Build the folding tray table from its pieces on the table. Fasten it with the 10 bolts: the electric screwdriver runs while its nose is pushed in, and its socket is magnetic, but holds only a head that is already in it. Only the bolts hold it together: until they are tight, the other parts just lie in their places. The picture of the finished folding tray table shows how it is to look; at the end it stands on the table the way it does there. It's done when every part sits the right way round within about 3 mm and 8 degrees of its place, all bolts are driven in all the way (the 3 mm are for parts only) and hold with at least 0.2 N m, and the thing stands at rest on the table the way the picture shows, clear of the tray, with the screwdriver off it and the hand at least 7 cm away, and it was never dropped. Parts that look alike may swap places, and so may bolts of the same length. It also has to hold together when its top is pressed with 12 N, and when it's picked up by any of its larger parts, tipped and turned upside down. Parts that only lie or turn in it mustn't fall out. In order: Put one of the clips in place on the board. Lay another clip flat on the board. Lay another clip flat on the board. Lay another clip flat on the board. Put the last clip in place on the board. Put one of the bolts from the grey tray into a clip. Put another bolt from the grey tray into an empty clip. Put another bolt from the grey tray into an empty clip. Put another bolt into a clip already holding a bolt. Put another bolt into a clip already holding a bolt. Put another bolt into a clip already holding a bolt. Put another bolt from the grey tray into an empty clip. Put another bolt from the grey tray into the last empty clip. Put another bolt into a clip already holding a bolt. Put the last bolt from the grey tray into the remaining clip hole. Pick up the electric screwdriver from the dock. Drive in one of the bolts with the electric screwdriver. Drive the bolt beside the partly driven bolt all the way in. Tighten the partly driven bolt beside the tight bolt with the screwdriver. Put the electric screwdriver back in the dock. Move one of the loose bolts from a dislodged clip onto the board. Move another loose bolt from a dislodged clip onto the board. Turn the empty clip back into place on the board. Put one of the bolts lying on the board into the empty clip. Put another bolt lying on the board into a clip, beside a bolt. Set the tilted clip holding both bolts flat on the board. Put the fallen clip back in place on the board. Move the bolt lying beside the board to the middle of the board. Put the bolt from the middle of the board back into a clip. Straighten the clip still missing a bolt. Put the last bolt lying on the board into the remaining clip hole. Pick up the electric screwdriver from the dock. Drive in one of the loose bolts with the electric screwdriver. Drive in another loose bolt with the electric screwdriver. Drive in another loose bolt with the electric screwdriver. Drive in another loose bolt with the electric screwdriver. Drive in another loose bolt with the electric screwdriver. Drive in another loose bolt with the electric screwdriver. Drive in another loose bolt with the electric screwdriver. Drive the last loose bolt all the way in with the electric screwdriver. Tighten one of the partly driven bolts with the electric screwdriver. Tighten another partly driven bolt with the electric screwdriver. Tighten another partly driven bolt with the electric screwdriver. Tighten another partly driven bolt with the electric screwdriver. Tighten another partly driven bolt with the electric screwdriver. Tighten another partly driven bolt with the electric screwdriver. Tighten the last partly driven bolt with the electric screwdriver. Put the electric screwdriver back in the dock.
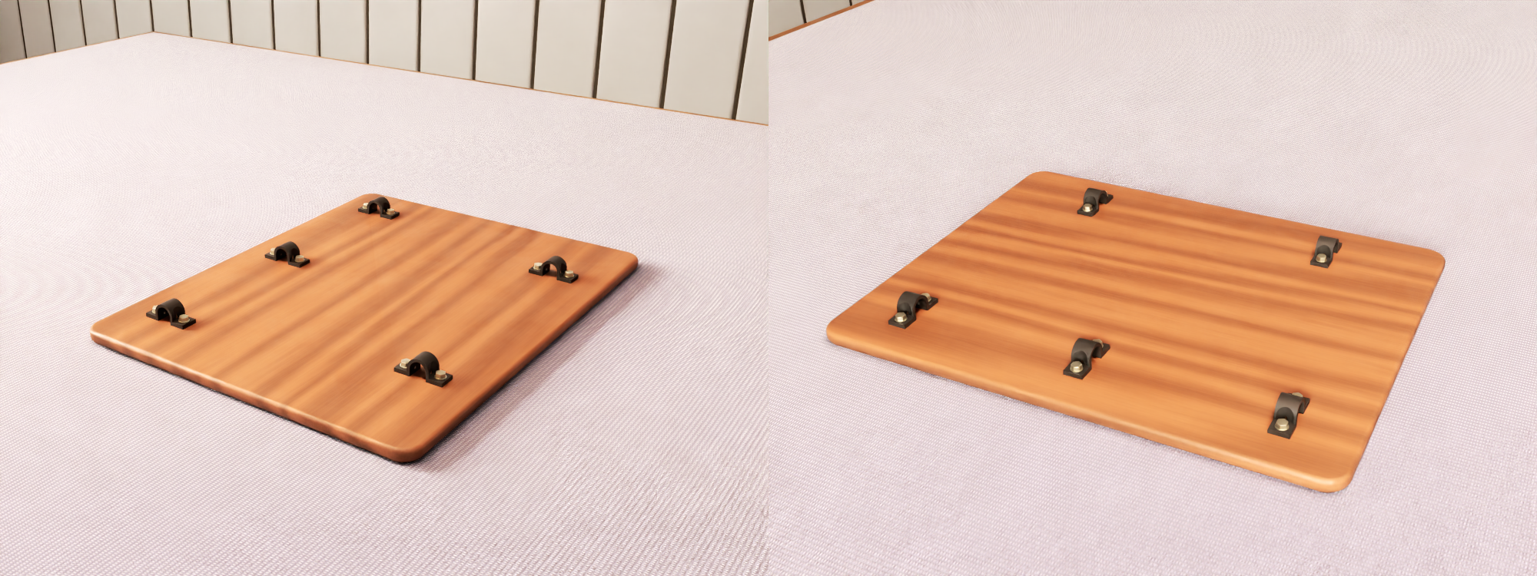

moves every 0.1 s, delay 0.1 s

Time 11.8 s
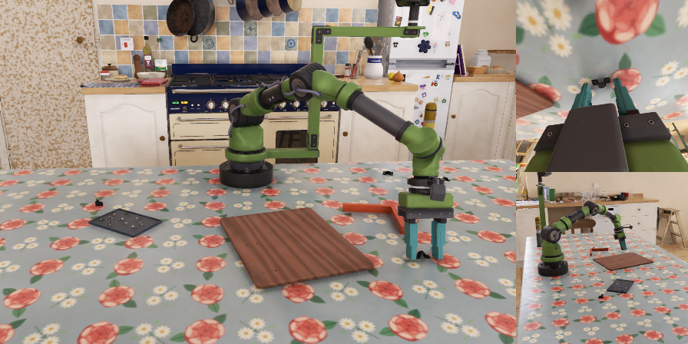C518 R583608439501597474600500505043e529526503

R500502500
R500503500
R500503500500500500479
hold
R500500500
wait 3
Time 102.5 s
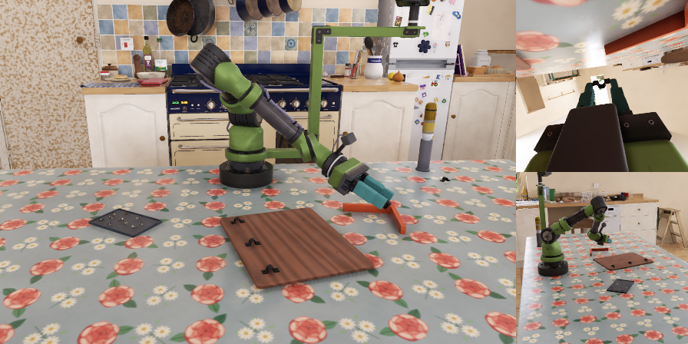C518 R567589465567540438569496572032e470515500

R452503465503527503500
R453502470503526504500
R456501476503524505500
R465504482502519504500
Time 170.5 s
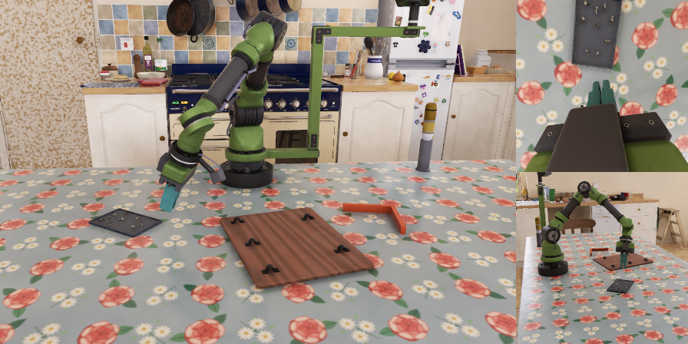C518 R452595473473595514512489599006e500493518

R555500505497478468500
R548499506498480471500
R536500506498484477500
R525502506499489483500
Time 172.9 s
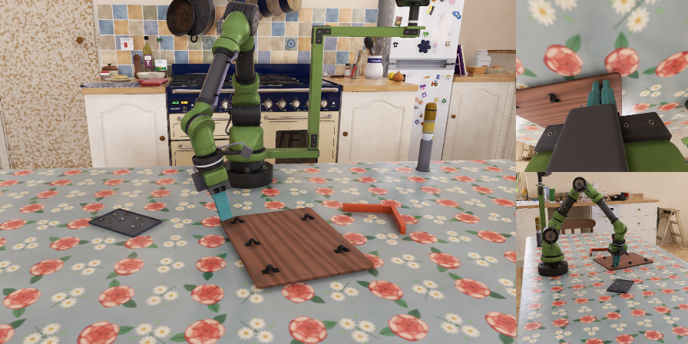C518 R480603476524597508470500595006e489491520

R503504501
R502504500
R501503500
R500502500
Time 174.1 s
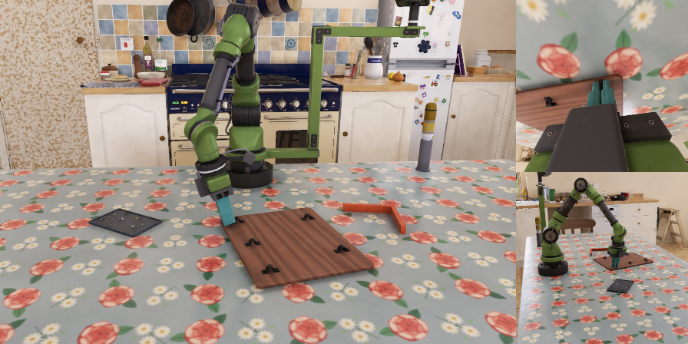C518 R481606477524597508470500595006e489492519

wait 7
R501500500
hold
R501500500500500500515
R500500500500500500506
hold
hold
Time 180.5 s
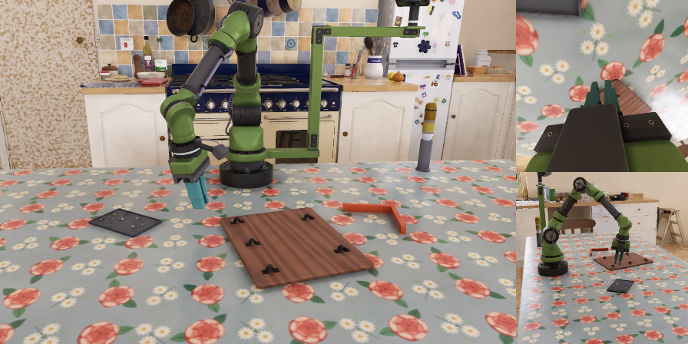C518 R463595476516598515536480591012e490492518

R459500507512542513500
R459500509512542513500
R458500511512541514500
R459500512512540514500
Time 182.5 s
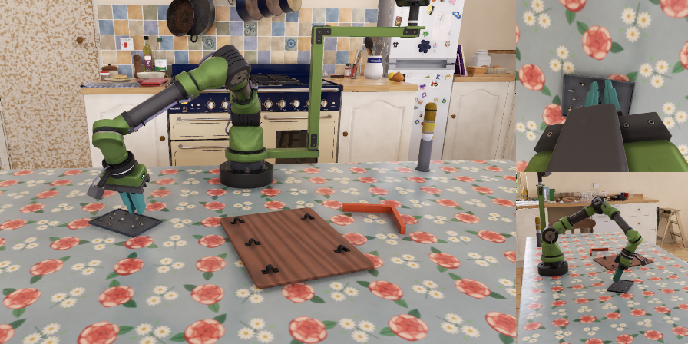C518 R425603487509591539597500478012e482517496

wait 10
R500500500504500499500
R500501500509500498500
R500502500513499498500
R501502499515499497500
R501502499515500497500
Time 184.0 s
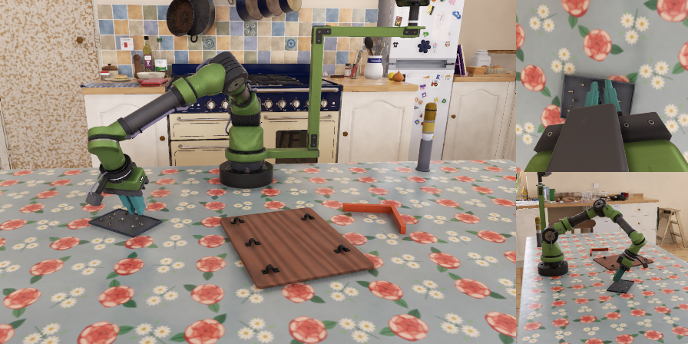C518 R425603487511585552598500478012e479525493

R500502499515500497500
R500502500515500497500
R500502499514499497500
R500502499513499497500
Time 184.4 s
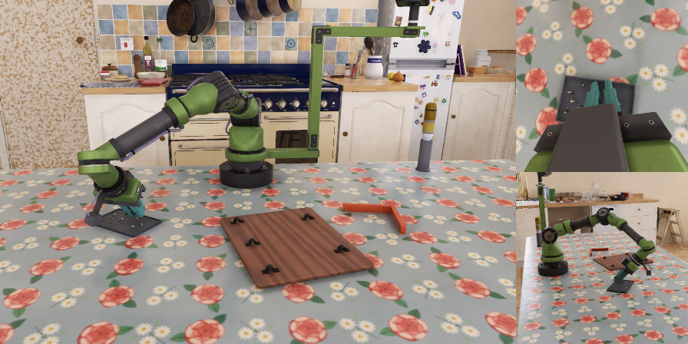C518 R425604487515570569598500478012e473535491

R500502499510500498500
R500502500507500499500
R500502500
R500502500
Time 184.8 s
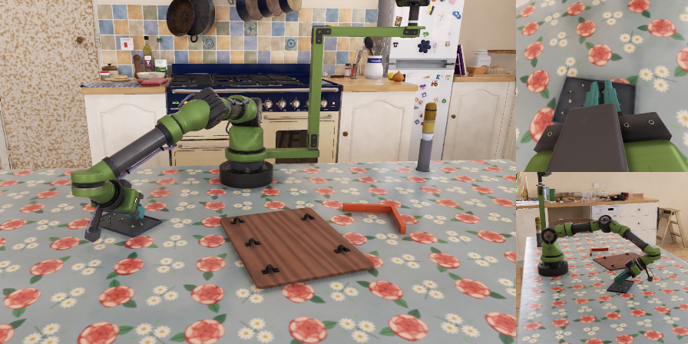C518 R425605487517561578598500479012e470541490

R500502500
R500502500
R500503500
R500503500
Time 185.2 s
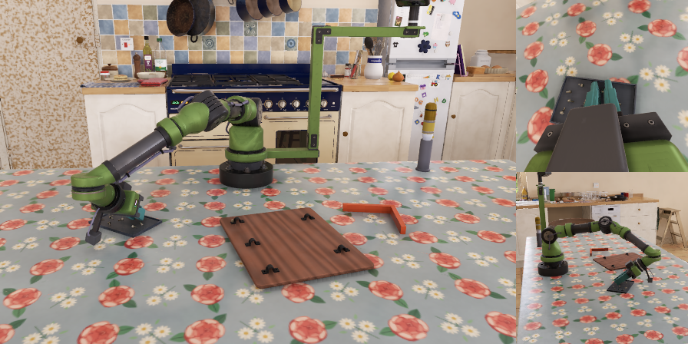C518 R425605487516560578598500479012e469542490

R500500500
hold
hold
hold
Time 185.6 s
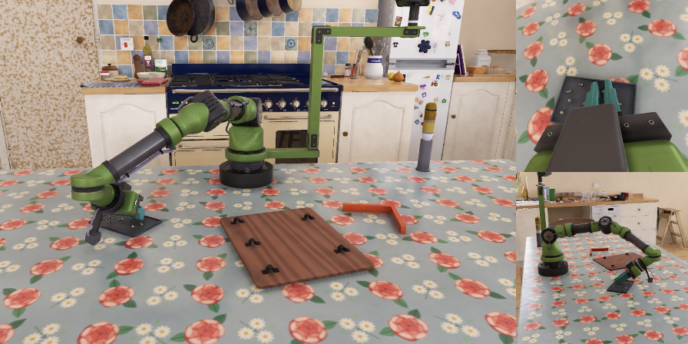C518 R425605486517560578598500479012e469542490

hold
hold
R500500500500500500488
hold
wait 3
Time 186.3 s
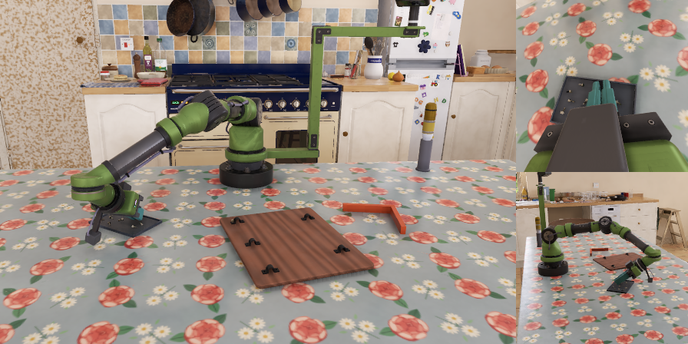C518 R425605486517560578598500479006e469542490

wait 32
R500496500
R500491500
R501482499
R502475499500499500500
R504475496498497498500
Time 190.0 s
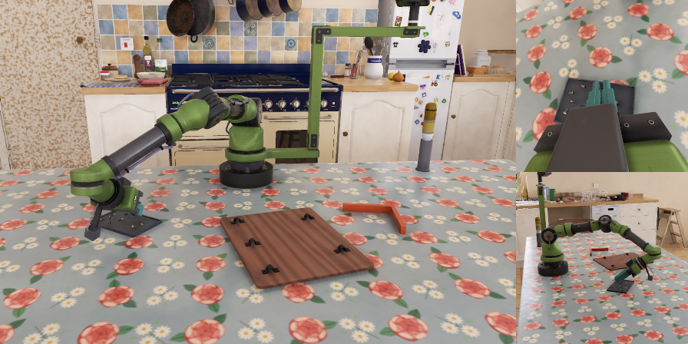C518 R425600486516560578598500479006e470537491

R507480492495494495500
R514489486491489490500
R521497479486483485500
R527502473483476481500
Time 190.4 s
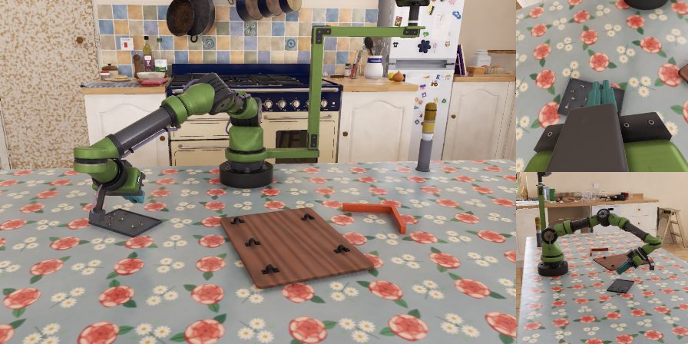C518 R430593482514567573599488492006e475529492

R530503470480472480500
R535503470479470479500
R538502471479469479500
R540501472480468479500
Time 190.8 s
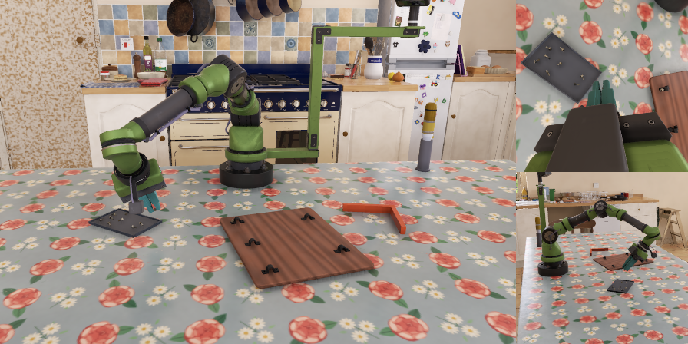C518 R443594469509583556585465539006e483518496

R540501473481467480500
R542501475481467481500
R544501478481467482500
R545500480480466483500
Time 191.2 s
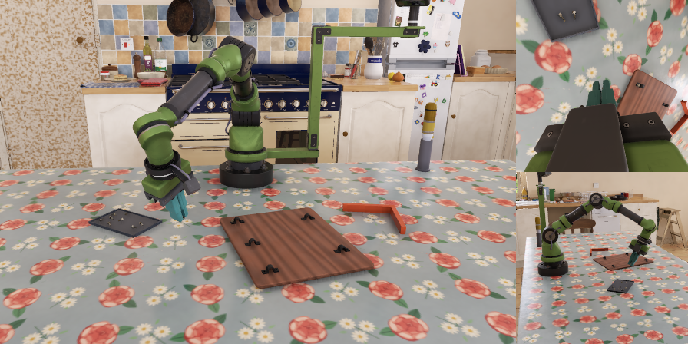C518 R460595458512593535544464582006e486508502

R545500482480466483500
R543499485482468484500
R540498487484471486500
R533500491487477490500
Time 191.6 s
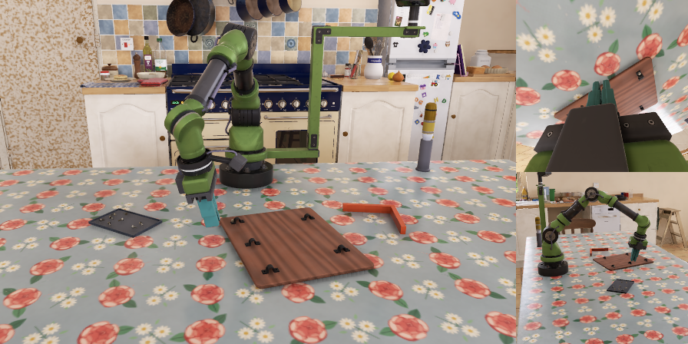C518 R477595451520596517497483598006e487503506

R524503494490484493500
R513509497494491496500
R506515499498496498500
R502515500
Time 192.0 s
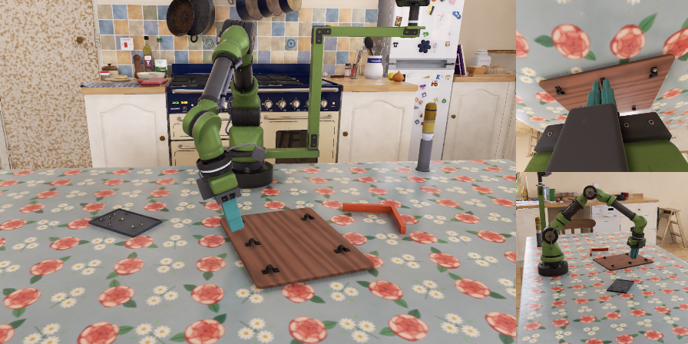C518 R488597448527596509470500595006e487502507

R500511500
hold
R500502501499500500500
R500500500
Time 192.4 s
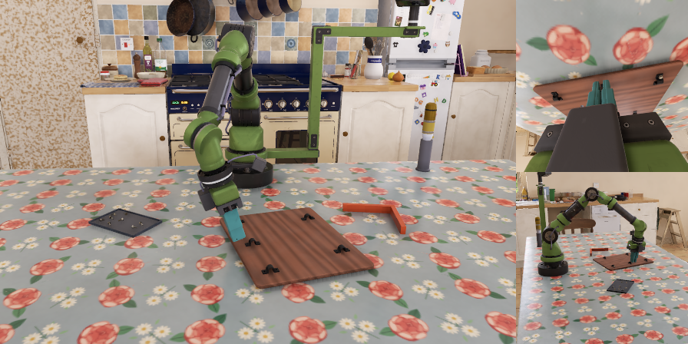C518 R488601448528596509470500595006e486503506

hold
hold
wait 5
R501501501
R502502501
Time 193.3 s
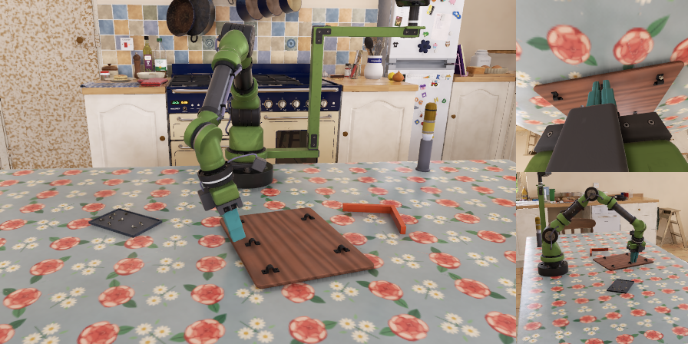C518 R488601448528596508470501595006e486503506

R504503502
R504504502
R504504502
R504504501
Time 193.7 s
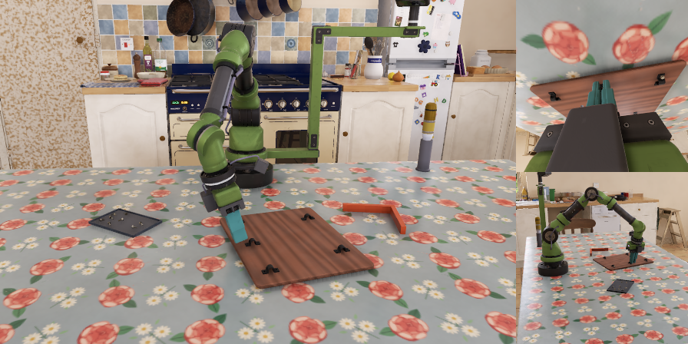C518 R490603449528596508470501595006e487503506

R503504501
R502504501
hold
R500502500
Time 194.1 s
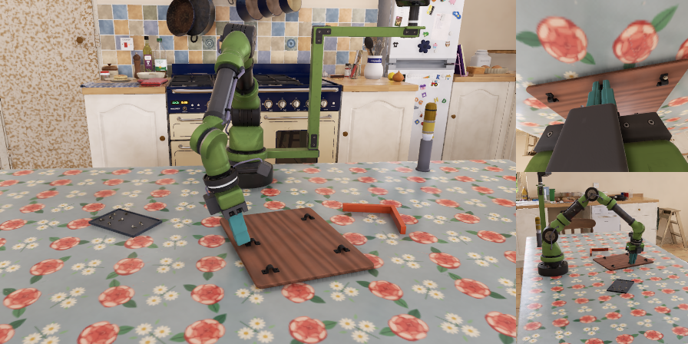C518 R491604449528596508470501595006e487503506

R500502500
R500502500
R500502500
hold
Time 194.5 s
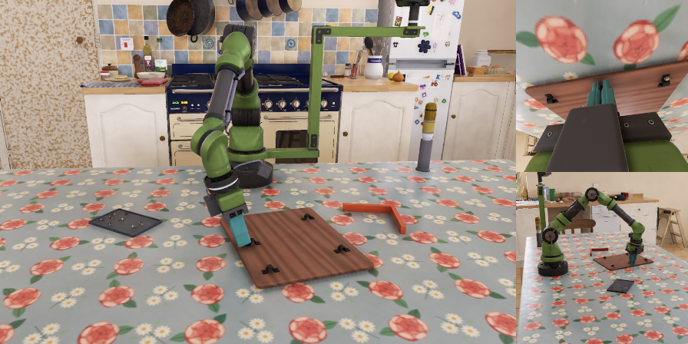C518 R491605449528596508470501595006e487504506

R500502500
R500502500
R500502500
R500502500
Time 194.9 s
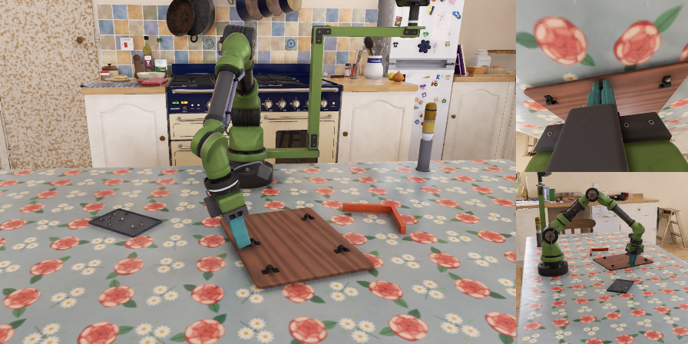C518 R491606449528596508470501595006e487504505

hold
R500500500
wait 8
R499500500
hold
R500500500500500500515
R500500500500500500506
hold
hold
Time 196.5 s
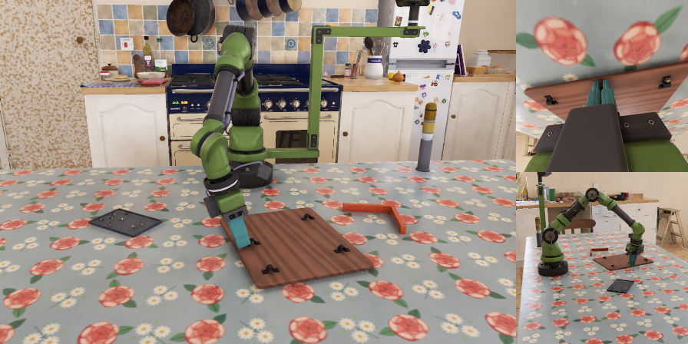C518 R491606449528596508470501595006e487504505

hold
hold
hold
hold
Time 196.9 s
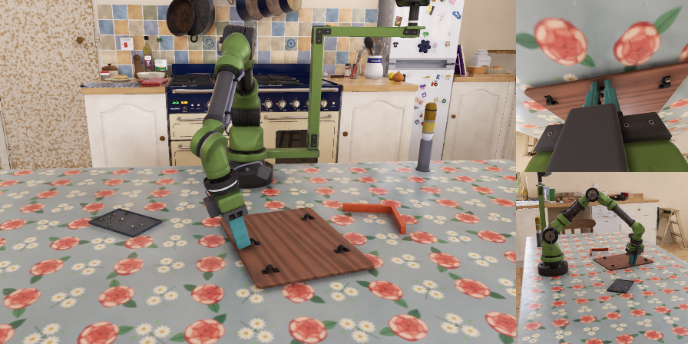C518 R491606449528596508470501595012e487504505

hold
hold
hold
hold
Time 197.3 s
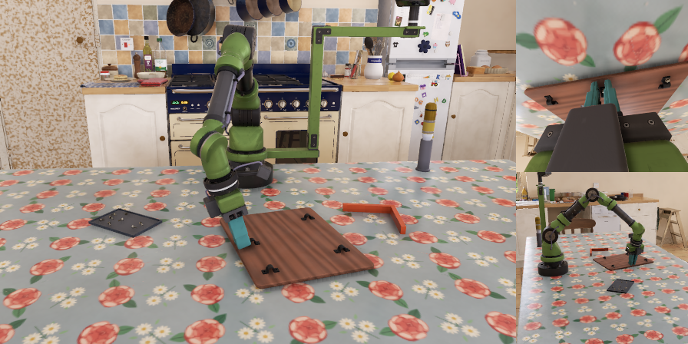C518 R491606449528596508470501595012e487504505

hold
hold
hold
hold
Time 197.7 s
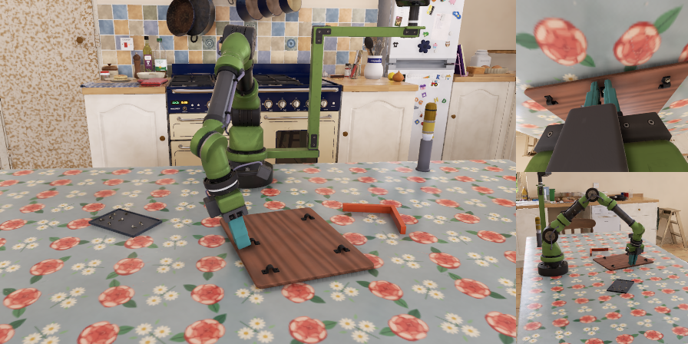C518 R491606449528596508470501595012e487504505

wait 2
R500497500
R501493500
R500484500
R499475500500501500500
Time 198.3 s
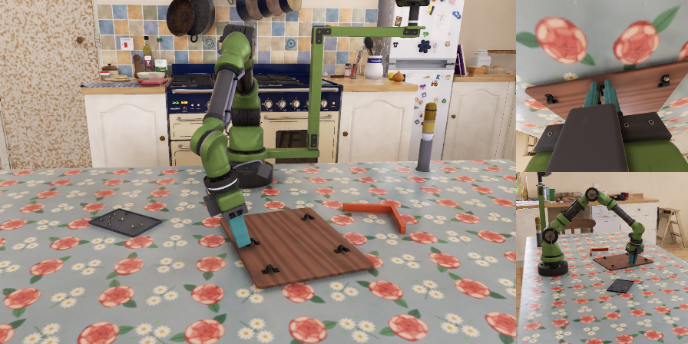C518 R491604449528596508470501595012e487502507

R495476500501505500500
R492484500503510501500
R486492501506519501500
R480497502509528501500
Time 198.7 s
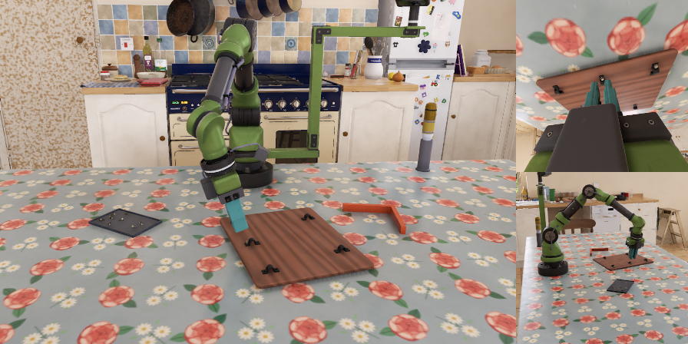C518 R488595449528596508480498598012e487500509

R474500503511536502500
R472501503512540502500
R471501504512542502500
R469501506513543502500
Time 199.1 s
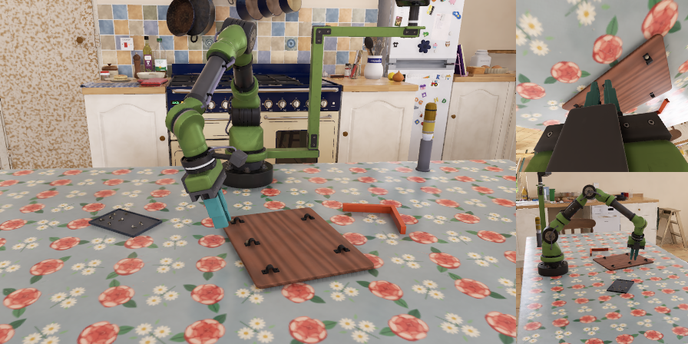C518 R479595450530595508526484595012e486501508

R470500507513543502500
R471499507513542502500
R472499508514542502500
R471500509514542501500
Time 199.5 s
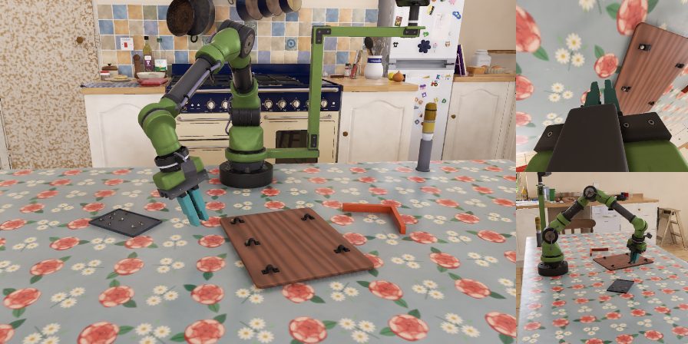C518 R465595454532594506581469550012e484503506

R471500509514542501500
R471500510514542501500
R472500511515542501500
R472500513515542501500
